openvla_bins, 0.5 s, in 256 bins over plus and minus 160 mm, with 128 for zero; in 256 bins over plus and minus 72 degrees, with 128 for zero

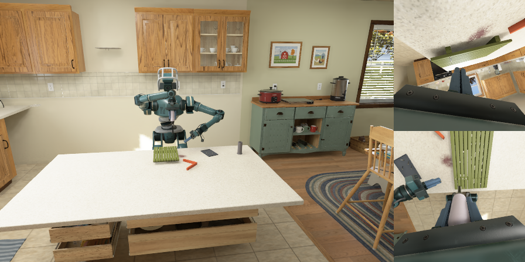R -209 -115 2107, 0 96 28, -95 9 -31, 33. L -102 93 2166, -80 57 -19, 10 -18 -98, 2. Base. Camera 1568, 0 -96 -29

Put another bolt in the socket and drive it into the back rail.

128 128 128 128 128 128 3 69 110 131 157 99 170 1 128 128 128
